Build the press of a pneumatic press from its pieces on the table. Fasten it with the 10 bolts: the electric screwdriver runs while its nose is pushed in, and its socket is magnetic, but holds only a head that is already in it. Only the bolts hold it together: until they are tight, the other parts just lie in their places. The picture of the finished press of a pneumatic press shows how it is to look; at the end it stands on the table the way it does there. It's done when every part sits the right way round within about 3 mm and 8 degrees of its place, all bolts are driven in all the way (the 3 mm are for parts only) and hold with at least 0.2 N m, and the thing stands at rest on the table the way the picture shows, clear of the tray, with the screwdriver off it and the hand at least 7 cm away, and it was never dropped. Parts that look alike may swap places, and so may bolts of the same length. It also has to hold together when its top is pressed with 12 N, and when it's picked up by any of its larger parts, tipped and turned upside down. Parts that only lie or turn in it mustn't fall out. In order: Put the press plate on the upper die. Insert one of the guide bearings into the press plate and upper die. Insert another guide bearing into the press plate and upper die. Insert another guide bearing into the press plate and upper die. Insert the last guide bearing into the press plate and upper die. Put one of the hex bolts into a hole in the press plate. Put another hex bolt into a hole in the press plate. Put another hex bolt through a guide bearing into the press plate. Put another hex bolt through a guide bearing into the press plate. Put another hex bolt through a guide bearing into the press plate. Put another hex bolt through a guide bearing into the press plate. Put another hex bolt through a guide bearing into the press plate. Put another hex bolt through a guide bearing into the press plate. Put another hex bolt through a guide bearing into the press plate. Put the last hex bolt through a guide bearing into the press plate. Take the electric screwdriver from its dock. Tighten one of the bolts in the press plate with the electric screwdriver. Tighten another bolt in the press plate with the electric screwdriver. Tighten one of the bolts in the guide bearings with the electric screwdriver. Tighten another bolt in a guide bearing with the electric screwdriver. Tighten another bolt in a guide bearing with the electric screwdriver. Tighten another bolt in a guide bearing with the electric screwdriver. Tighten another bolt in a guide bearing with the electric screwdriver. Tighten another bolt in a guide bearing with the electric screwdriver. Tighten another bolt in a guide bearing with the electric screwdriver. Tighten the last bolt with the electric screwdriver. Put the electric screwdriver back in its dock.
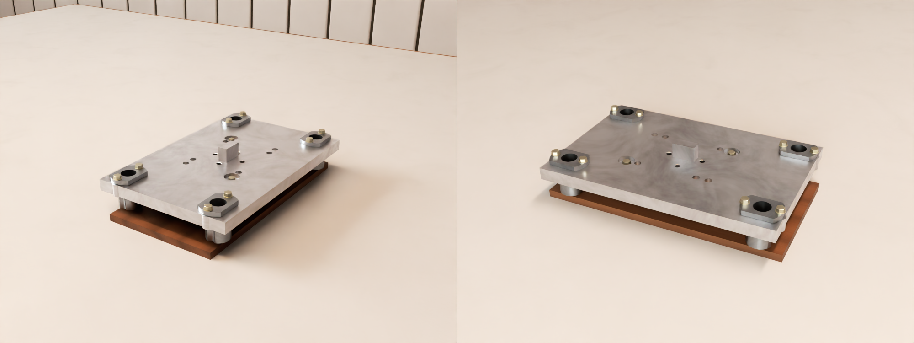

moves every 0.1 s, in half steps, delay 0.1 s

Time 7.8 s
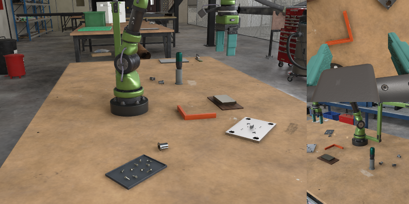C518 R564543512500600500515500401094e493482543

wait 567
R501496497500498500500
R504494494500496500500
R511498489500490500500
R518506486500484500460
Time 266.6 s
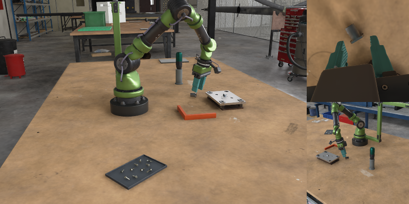C518 R553601595481597515561500579040e524503533

R504502499502464506500
R504504499502470506500
R502504499501476504500
R502504499501482502500
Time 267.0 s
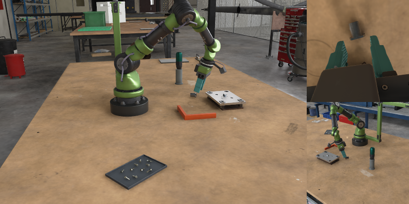C518 R553602595474596510539500592040e529507534

R502506499501488502500
R501510502
R501510502500498500500
R501506502
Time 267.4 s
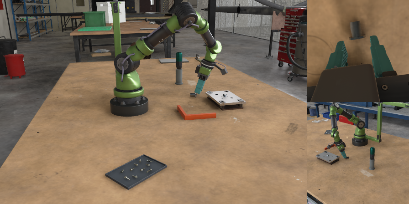C518 R554603595472596509532500595040e531509535

hold
hold
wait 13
R499504498
R497508499
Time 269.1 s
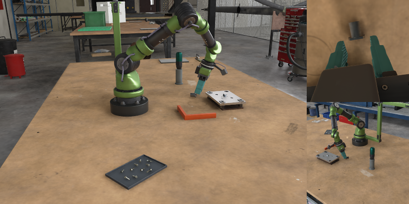C518 R554604595472596509531500595040e531509535

R497510499
R497512499
R500514500
R501514502
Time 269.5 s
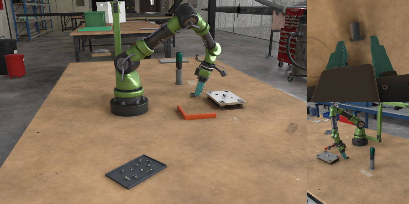C518 R553606595472596509531500595040e532510535

R501512502
R500508500
R499506498
hold
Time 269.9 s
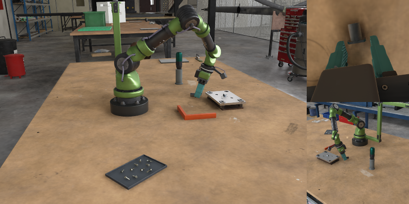C518 R553608595472596509531500595040e533512535

hold
R500500500500500500460
hold
hold
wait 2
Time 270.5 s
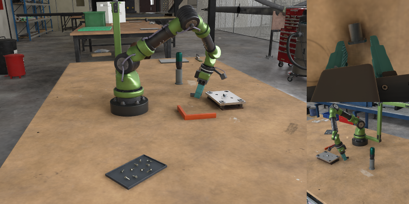C518 R553609595472596509531500595037e533512535

hold
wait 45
R500498500
R500494500
R500486500
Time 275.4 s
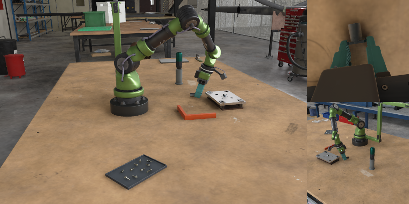C518 R553609595472596509531500595029e533512535

R502474499502500499500
R506464498504500499500
R514456497514498492500
R525452497526494485500
